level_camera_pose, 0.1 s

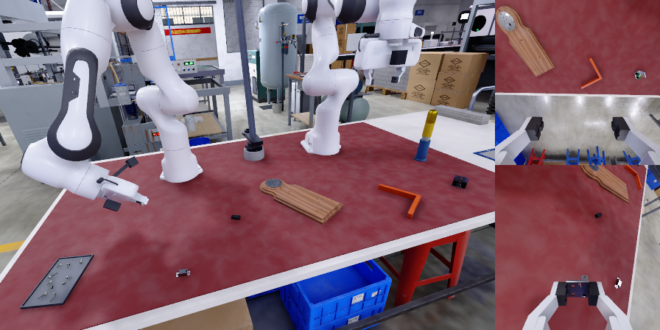R -337 396 612, 73 64 24, 62 -48 -63, 23. L 403 125 790, -2 100 -1, 96 2 28, 80. Camera 519, -2 44 90, 100 6 0
R416599403573564524562452437023 L601531448498600499596502528080

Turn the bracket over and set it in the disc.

R428597401581553525551458425000 L595535445488599496594513532041
